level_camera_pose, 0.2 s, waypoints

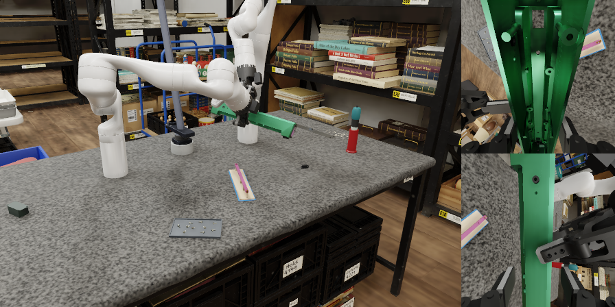R 66 344 1236, 29 51 81, 35 -85 41, 56. L 67 348 1301, 9 88 -47, 33 42 84, 45. Camera 628, 0 37 93, 100 -1 0
R517586559529551581535415541056 L517587575509588453533542584045

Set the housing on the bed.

R512582551530550581535415540056 L517587575509588453531542585035
